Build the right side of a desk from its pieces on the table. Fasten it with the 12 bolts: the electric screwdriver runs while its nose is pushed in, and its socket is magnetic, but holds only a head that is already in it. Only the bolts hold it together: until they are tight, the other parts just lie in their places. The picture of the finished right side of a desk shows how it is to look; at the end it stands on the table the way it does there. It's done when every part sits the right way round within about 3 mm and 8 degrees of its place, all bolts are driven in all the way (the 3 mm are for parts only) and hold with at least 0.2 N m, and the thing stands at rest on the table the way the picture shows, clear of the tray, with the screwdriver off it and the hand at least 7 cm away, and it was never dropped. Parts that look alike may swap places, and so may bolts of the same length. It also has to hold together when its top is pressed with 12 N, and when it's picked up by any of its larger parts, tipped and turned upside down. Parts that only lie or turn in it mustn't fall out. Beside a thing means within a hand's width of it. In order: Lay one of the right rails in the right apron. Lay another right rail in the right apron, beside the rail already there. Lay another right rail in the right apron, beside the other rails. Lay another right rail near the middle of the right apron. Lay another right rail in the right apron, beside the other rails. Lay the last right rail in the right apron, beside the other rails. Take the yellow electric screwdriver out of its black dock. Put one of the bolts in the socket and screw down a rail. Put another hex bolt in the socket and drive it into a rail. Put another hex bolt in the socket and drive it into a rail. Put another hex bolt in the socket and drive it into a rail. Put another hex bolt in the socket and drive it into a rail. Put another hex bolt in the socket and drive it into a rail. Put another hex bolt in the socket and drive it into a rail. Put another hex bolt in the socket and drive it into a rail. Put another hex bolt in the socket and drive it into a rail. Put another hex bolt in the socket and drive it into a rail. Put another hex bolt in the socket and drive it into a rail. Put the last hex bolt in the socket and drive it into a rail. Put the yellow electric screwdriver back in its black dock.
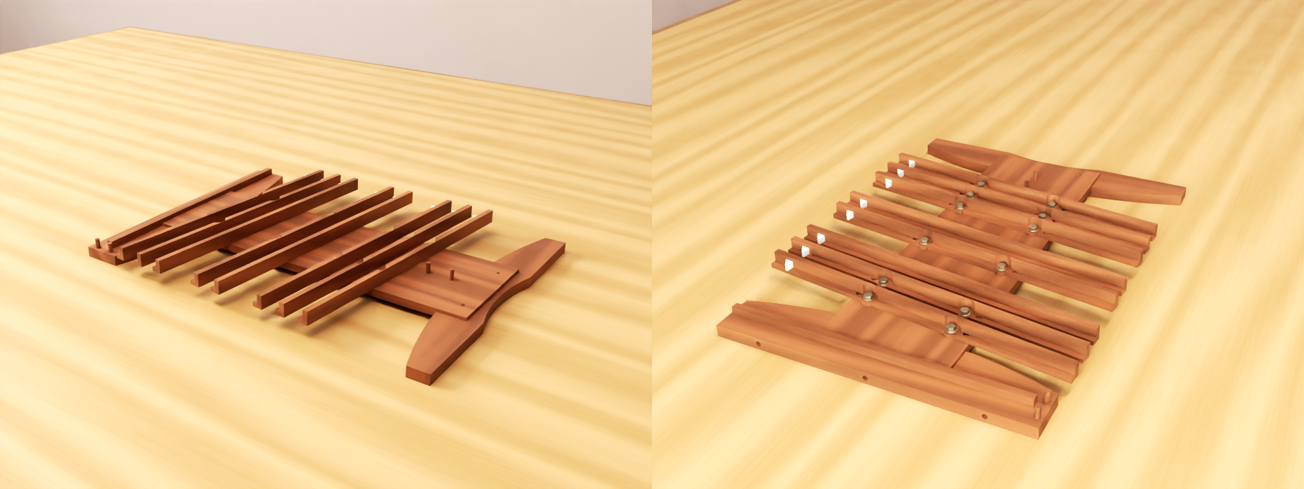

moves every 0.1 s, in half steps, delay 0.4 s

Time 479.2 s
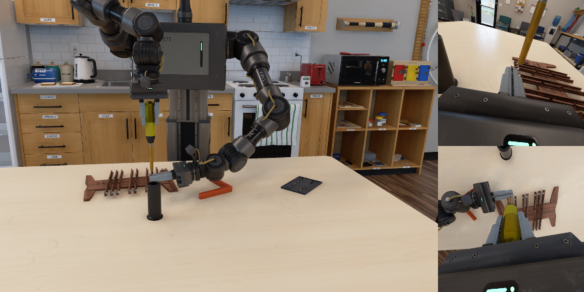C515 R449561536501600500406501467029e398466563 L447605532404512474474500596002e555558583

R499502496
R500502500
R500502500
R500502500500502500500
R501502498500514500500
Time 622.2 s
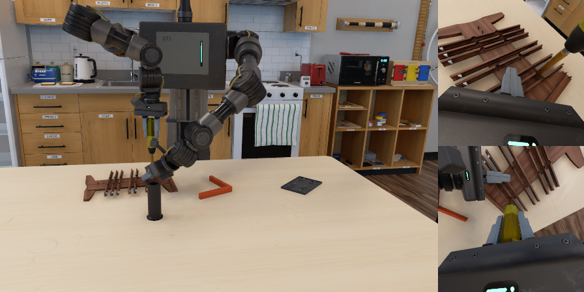C515 R441582576500600500402500519029e390484559 L436616560428557541550500587000e527534564

R498508499
R498510499
hold
hold
hold
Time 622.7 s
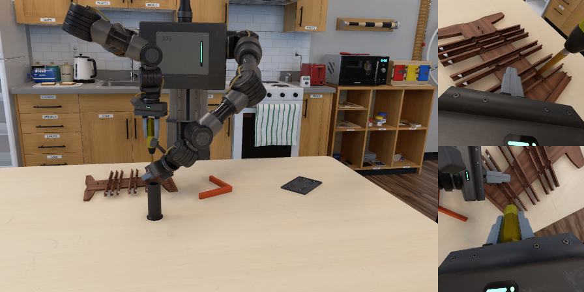C515 R441582576500600500402500519029e390484559 L436616560428557541550500587000e527534564

hold
hold
R499508498
hold
hold
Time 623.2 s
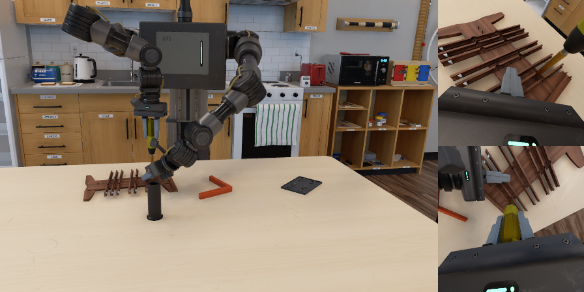C515 R441582576500600500402500519029e390484559 L436616560428557541550500587000e527534564

hold
hold
hold
hold
hold
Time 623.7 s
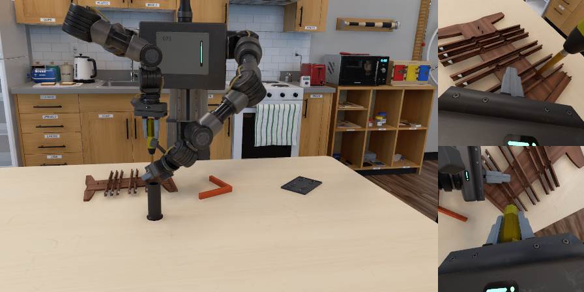C515 R441582576500600500402500519029e390484559 L436616560428557541550500587000e527534564

hold
hold
hold
hold
hold
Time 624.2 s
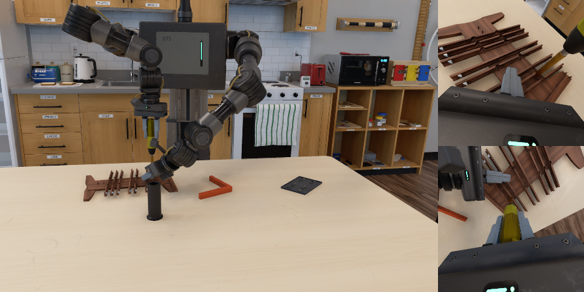C515 R441582576500600500402500519029e390484559 L436616560428557541550500587000e527534564

hold
hold
hold
hold
hold
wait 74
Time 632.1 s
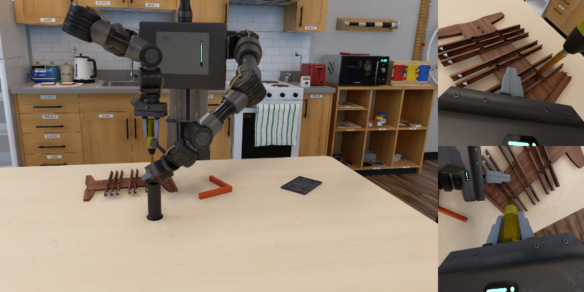C515 R441582576500600500402500519029e390484559 L436616560428557541550500587000e527534564

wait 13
R499504498
R500498500
R498492501
R498484499
R498478499
R500474500
R502482499 L502506501
L504496501499500496514
L513480503502496493509
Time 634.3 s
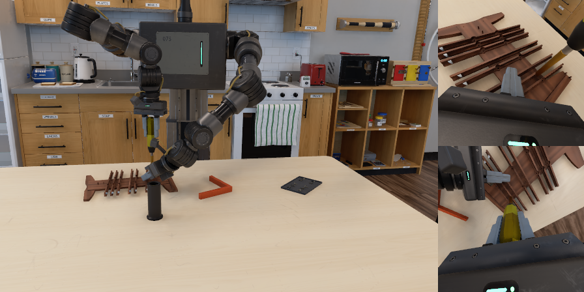C515 R441579576500600500402500519029e389481559 L436616560428557541550500587000e527534564

L526464505507490488500
L547460506516482481500
L569462504522474473500
R501498502 L589472507528468465500
L599476513529462463500
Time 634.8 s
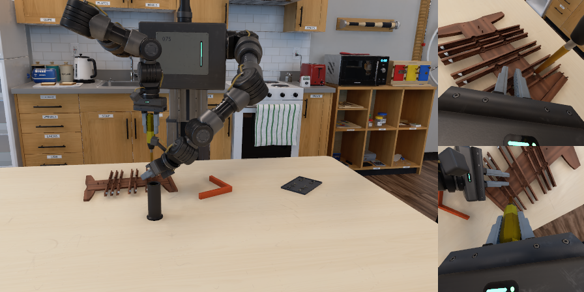C515 R441577575500600501402500519029e389480560 L439611561430560539545494589008e531530563

L606482517531460461500
L612484515529458461500
L613488513527456462500
L616492514527452462500
R500496500 L614494515525452464500e576466527
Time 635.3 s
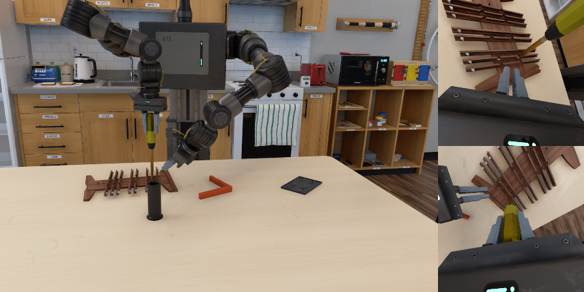C515 R441577576500600501402500519029e389480560 L461605563438570535513465593008e552519563

R500492500 L613496513524452465500
R499488498 L611496513524450465500
R501482496 L609496514522448465500
R503480489 L611496513520446466500
R504478482 L613498511516446467500
